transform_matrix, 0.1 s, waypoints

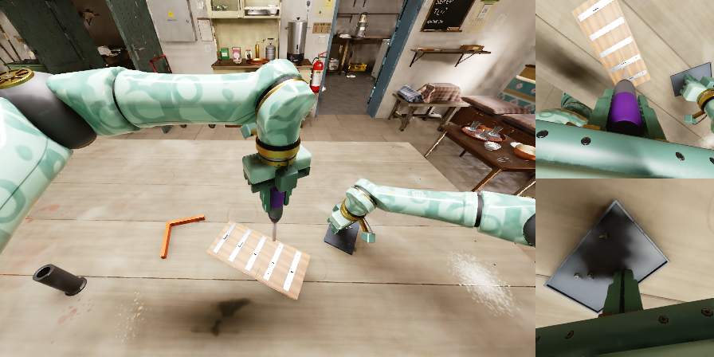R 511 -232 776, 12 7 -99, -49 87 0, 2. L 408 -9 1045, -1 -1 -100, 43 -90 0, 33. Base. Camera 165 2 1339, 73 2 -68, 2 -100 0
right matrix: -0.865 -0.487 0.119 0.511 -0.482 0.873 0.069 -0.232 -0.138 0.003 -0.990 0.776; gripper: 0.002
left matrix: 0.902 0.432 -0.006 0.408 0.432 -0.902 -0.005 -0.009 -0.007 0.002 -1.000 1.045; gripper: 0.033
base: 0.000 0.000 0.000

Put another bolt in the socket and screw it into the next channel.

right matrix: -0.865 -0.487 0.121 0.511 -0.482 0.873 0.069 -0.232 -0.139 0.001 -0.990 0.782; gripper: 0.004
left matrix: 0.895 0.446 -0.003 0.408 0.446 -0.895 -0.005 -0.009 -0.005 0.003 -1.000 1.046; gripper: 0.023
